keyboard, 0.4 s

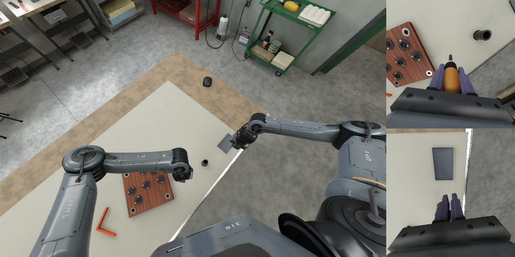R 261 794 195, -1 100 0, 84 1 -54, 9. L -49 781 28, 0 100 1, 99 0 -15, 31. Base. Camera 1024, 0 93 36, 100 0 0

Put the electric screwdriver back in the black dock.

L> d38 f1 w13 e5 x31
